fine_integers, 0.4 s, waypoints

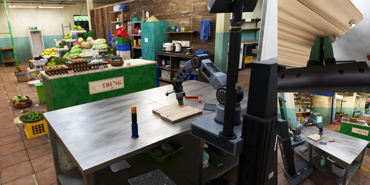R 573 -99 806, -12 -14 -98, 74 -68 1, 6. Base. Camera -700 1111 1415, 81 -51 -28, -54 -84 -4
57297,-9931,80572,27913,12287,-2611,606,0,0,0

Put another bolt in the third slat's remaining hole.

57300,-9929,80465,27920,12291,-2619,2106,-2,0,3
